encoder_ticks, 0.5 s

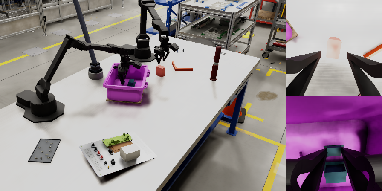R joints 71 36 72 1 72 43, 220 12 36, -2 0 -100, -47 89 1, 28. L joints 33 -1 114 0 66 30, 338 287 106, 1 -1 -100, 5 100 -1, 54. Camera 1162 -1195 852, -47 72 -52, 83 56 3
2857,2461,2869,2063,2868,2536,28,2425,2038,3348,2053,2798,2391,54

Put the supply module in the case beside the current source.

2857,2464,2868,2067,2874,2536,18,2425,2037,3348,2053,2798,2391,54
